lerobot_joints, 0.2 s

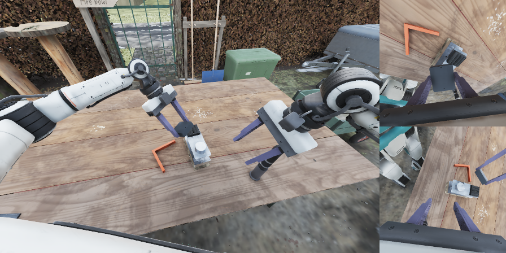R joints 65 50 -55 122 -92 89 -55, 403 -126 230, 9 37 -93, 84 47 27, 70. L joints 73 39 -71 83 -74 81 104, 501 104 190, -12 -54 -83, 91 -40 12, 69. Torso joints 379. Base. Head 9 47. Camera 149 13 587, 67 11 -73, 16 -99 0
{"right_j1.pos": 65.3, "right_j2.pos": 50.3, "right_j3.pos": -55.5, "right_j4.pos": 121.8, "right_j5.pos": -91.7, "right_j6.pos": 88.6, "right_j7.pos": -54.8, "right_grip.pos": 55, "left_j1.pos": 73.3, "left_j2.pos": 39.2, "left_j3.pos": -70.8, "left_j4.pos": 82.7, "left_j5.pos": -74.0, "left_j6.pos": 80.8, "left_j7.pos": 104.0, "left_grip.pos": 54, "t1.pos": 378.5, "forward.pos": 0.0, "left.pos": 0.0, "turn_left.pos": 0.0, "pan.pos": 9.0, "tilt.pos": 47.1}

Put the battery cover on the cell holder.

{"right_j1.pos": 73.4, "right_j2.pos": 47.8, "right_j3.pos": -61.2, "right_j4.pos": 117.7, "right_j5.pos": -91.0, "right_j6.pos": 102.1, "right_j7.pos": -53.5, "right_grip.pos": 55, "left_j1.pos": 78.5, "left_j2.pos": 31.7, "left_j3.pos": -75.4, "left_j4.pos": 80.7, "left_j5.pos": -82.5, "left_j6.pos": 84.2, "left_j7.pos": 99.0, "left_grip.pos": 50, "t1.pos": 377.7, "forward.pos": 0.0, "left.pos": 0.0, "turn_left.pos": 0.0, "pan.pos": 8.9, "tilt.pos": 47.1}
